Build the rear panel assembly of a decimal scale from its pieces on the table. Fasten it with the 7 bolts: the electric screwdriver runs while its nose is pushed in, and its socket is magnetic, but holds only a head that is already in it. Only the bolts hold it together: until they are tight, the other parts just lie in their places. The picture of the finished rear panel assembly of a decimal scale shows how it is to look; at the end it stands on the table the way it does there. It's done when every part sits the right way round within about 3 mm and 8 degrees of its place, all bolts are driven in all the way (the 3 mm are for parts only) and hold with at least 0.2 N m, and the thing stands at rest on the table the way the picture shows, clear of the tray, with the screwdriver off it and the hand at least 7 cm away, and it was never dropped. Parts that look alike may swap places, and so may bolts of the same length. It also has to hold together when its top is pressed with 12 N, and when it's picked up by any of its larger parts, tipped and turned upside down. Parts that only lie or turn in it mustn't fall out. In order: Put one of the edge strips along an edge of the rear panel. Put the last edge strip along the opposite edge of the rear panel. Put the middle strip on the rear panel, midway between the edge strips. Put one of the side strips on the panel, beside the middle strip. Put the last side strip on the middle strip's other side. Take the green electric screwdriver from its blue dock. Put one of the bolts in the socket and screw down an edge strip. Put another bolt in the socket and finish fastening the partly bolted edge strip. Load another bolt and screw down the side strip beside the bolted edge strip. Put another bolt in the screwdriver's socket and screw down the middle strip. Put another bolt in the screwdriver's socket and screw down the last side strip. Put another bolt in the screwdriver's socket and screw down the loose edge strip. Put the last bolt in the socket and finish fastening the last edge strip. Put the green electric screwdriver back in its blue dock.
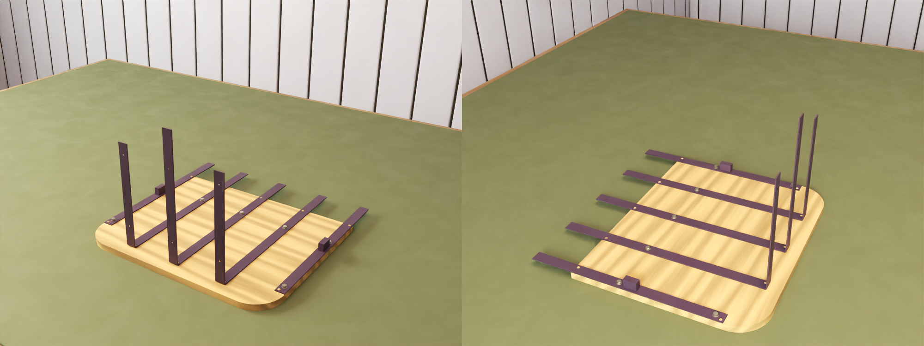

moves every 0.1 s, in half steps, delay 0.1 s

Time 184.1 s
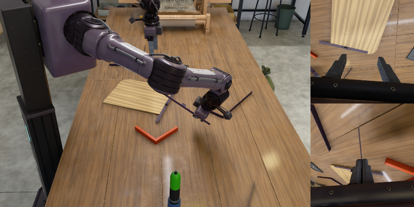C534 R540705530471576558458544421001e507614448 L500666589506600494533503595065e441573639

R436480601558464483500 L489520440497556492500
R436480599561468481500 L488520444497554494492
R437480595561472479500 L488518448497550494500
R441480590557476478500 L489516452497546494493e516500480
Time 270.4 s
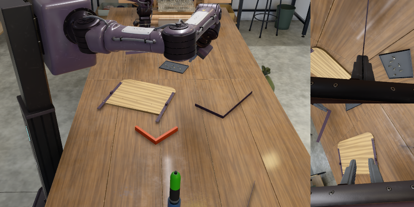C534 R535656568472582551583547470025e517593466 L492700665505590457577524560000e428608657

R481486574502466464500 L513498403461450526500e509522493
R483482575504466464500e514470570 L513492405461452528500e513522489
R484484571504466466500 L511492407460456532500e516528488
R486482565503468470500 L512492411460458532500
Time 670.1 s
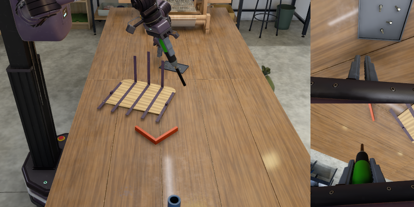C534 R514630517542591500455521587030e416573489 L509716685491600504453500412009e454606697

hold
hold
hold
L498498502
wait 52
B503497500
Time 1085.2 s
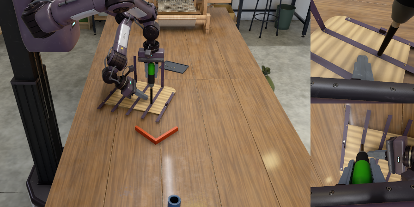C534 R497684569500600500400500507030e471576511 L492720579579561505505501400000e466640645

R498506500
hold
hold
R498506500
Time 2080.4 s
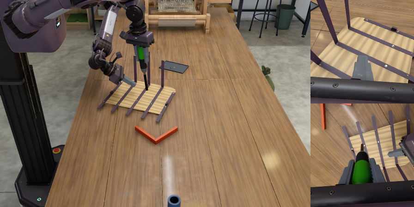C534 R491656555514599503418509557030e444567492 L477706592579561504505500400000e448628668

R540448414504524484500 L498438500
R542448416504524484500e460494449 L498442500
R542448416504524484500 L500444500
R540448418504524484500 L500448500
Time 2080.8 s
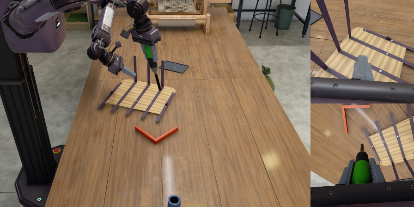C534 R500645536526597503432516571030e435566479 L477693592579561504505500400000e442632675

R539450422504522484500 L498452500
R535454428504520486500e469500472 L498458502
R530458435503518488500 L500462502
R527462445503516488500 L500466502
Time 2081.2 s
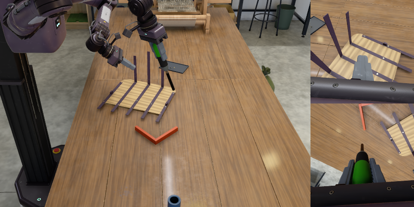C534 R509636520536593501446520582030e427566471 L477684592579561504505500400000e436636679

R521468454503514490500 L498470500
R516474464501512492500 L498474502
R513480473501508494500 L498478502
R508486485500504496500 L498488502
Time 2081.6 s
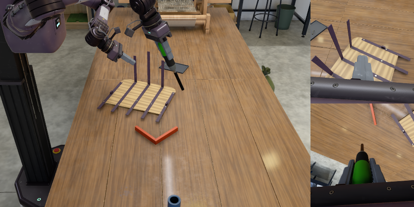C534 R513630511541591500454521587030e424567469 L477678592579561504505500400000e433639680

L498496502
hold
hold
hold
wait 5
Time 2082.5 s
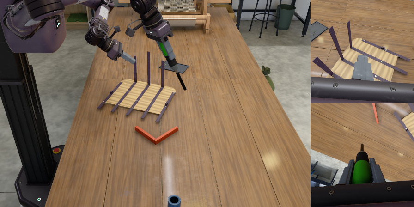C534 R514630510542591499455521587030e424567468 L477678592579561504505500400000e433639680

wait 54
R496492502e502488504 L498492502
R496478502e502474504 L498478502e496484498
R498460502e504462502 L498464502e498468498
R498450502e506454503 L496456502e500456498
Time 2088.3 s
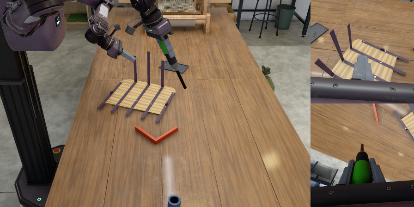C534 R514626510542591500455521587030e424562469 L477673592579561504505500400000e433635680

R496450502e506452503 L498452502e500452498
R496456502e504456502 L498458502e498458498
R498468502 L498470502e498472498
hold
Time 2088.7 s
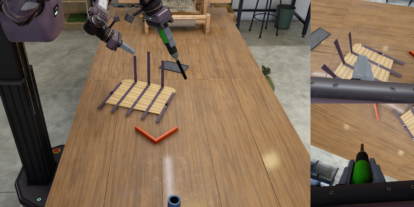C534 R514617510542591500455521587030e424553469 L477664592579561504505500400000e433626680

hold
hold
hold
R496494504
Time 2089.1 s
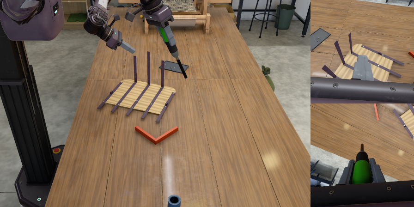C534 R514617510542591499455521587030e424553469 L477664592579561504505500400000e433626680

hold
hold
hold
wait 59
B503506500
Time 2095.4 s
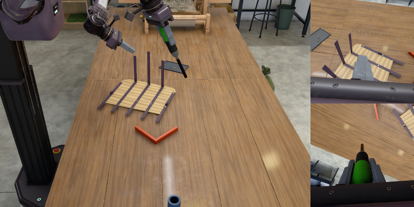C534 R514617510542591499455521587030e424553469 L477664592579561504505500400000e433626680

B509518500
B517531500
B523541500
B525546500
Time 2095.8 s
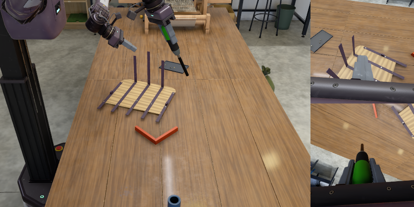C534 R518616518542591500455521587030e431552481 L482664600579561504505500400000e439625693

B524545500
B521538500
B515526499
B506512499
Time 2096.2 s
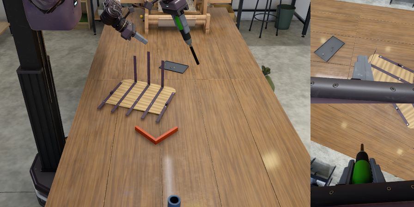C534 R530617540542591499455522587030e440553497 L494665621579561503505499400000e449626709

R491498487502500498500
hold
R496496498
hold
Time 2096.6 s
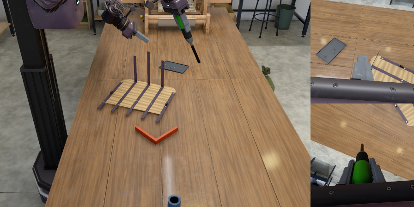C534 R529616538542591500455521587030e439553497 L493664620579561504505500400000e449626709

hold
hold
hold
hold
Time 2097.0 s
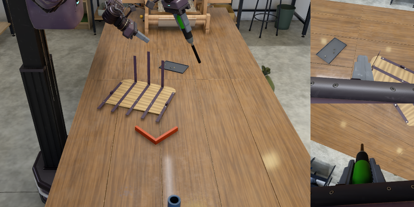C534 R530617540542591499455521587030e440553498 L494664622579561504505500400000e449626709

hold
hold
hold
hold
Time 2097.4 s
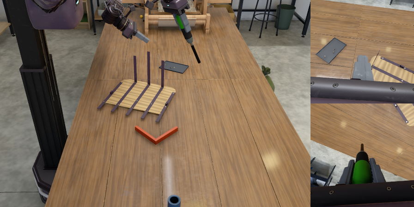C534 R530617539542591500455521587030e440553498 L493664621579561504505500400000e449626709

hold
hold
hold
hold
hold
